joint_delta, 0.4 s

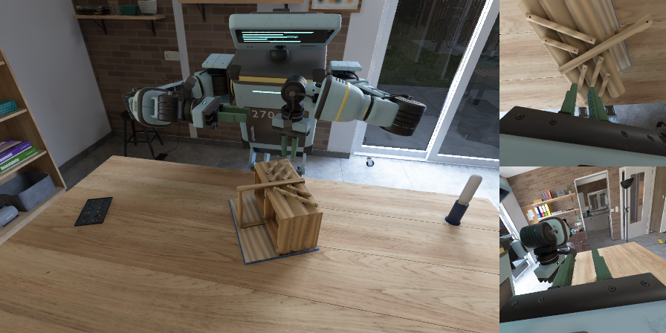R joints 106 48 -71 104 -22 37 113, 499 -43 1196, 0 100 0, 100 0 1, 34. L joints 117 28 -78 121 98 -100 77, 374 79 1025, 1 0 -100, -30 -96 0, 21. Torso joints 422. Base. Camera 1154 114 1468, -82 -18 -54, -21 98 0

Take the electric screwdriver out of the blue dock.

R501500500500500499500500 L508565531537525484439500 B500500500
